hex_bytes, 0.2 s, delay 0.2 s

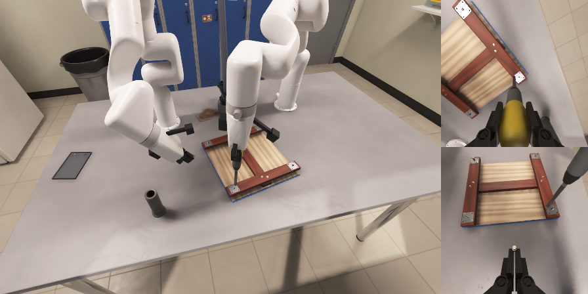R -131 527 480, 56 81 18, 30 0 -95, 2. L 45 443 426, -1 100 -1, -26 -1 -97, 34. Camera 658, -1 71 71, 100 2 0

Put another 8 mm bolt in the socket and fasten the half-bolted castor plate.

800800800800800800FFF800800800800800800FFF
